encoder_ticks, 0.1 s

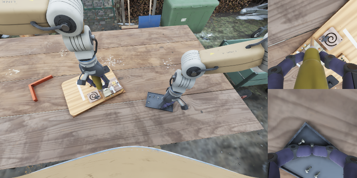R joints 89 21 -120 99 -57 -4 50, 351 -176 -1, -3 6 -100, -45 89 7, 0, tips 0 -9 127, 0 7 128. L joints 102 17 -100 98 -83 8 70, 388 159 148, 0 2 -100, 18 98 2, 22, tips 0 19 146, 0 -20 146. Torso joints 480. Base. Head 0 57. Camera 94 0 576, 54 0 -84, 0 -100 0
3061,2281,686,3169,1402,1999,2614,0,0,-9,127,0,7,128,3204,2244,910,3160,1108,2141,2840,22,0,19,146,0,-20,146,480,0,0,2048,2047,2696

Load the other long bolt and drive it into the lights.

3059,2281,686,3167,1404,1999,2613,0,0,-8,129,0,5,127,3205,2244,910,3161,1107,2141,2840,7,0,-12,130,0,24,120,480,0,0,2048,2047,2696
